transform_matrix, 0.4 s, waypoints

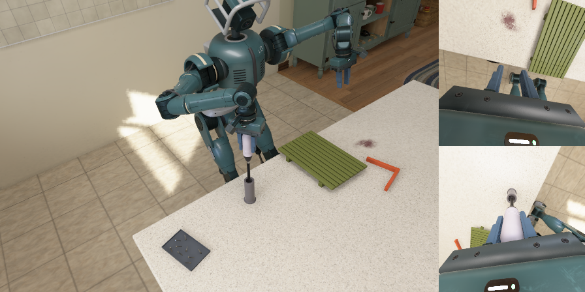R 496 -315 270, 0 0 -100, -87 -50 0, 33. L 423 265 262, 17 0 -99, -1 -100 0, 36. Base. Camera 1194 -842 1010, -66 40 -64, 57 82 -9
right matrix: 0.499 -0.867 -0.003 0.496 -0.867 -0.499 0.003 -0.315 -0.004 0.001 -1.000 0.270; gripper: 0.033
left matrix: 0.986 -0.006 0.169 0.423 -0.007 -1.000 0.003 0.265 0.169 -0.004 -0.986 0.262; gripper: 0.036
base: 0.000 0.000 0.000

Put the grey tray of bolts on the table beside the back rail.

right matrix: 0.499 -0.867 -0.001 0.496 -0.867 -0.499 0.003 -0.314 -0.003 -0.001 -1.000 0.297; gripper: 0.000
left matrix: 0.985 -0.006 0.170 0.422 -0.007 -1.000 0.002 0.265 0.170 -0.004 -0.986 0.262
